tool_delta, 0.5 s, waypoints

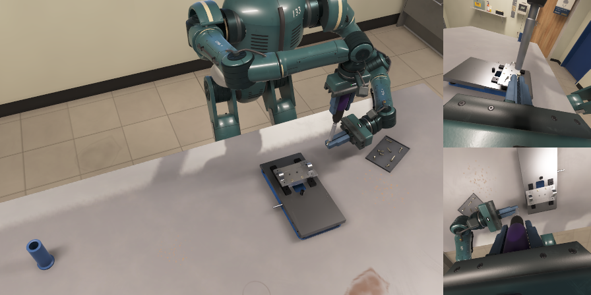R 339 794 855, 0 100 1, -93 0 -36, 35. L 345 959 863, -90 20 -38, -39 0 92, 3. Base. Camera 1091, 0 75 66, 100 0 0

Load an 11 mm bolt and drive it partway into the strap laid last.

R496502511500500500465 L500500500500500500497 B500500500
